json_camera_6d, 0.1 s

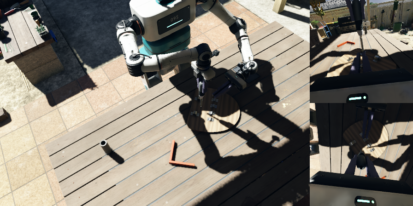R 247 -78 1330, 13 57 82, 51 67 -54, 31. L 345 -44 1449, -79 61 0, -51 -67 54, 8. Base. Camera 1287, -12 -57 -81
{"right": {"position": [0.247, -0.078, 1.330], "rotation": [0.853, -0.482, 0.201, 0.507, 0.669, -0.543], "gripper": 0.031}, "left": {"position": [0.345, -0.044, 1.449], "rotation": [-0.329, -0.432, -0.840, -0.510, -0.667, 0.543], "gripper": 0.008}, "base": [0.000, 0.000, 0.000]}

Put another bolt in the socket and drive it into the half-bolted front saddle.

{"right": {"position": [0.213, -0.064, 1.328], "rotation": [0.853, -0.481, 0.203, 0.507, 0.671, -0.541], "gripper": 0.022}, "left": {"position": [0.345, -0.045, 1.450], "rotation": [-0.328, -0.433, -0.840, -0.509, -0.668, 0.543], "gripper": 0.009}, "base": [0.000, 0.000, 0.000]}
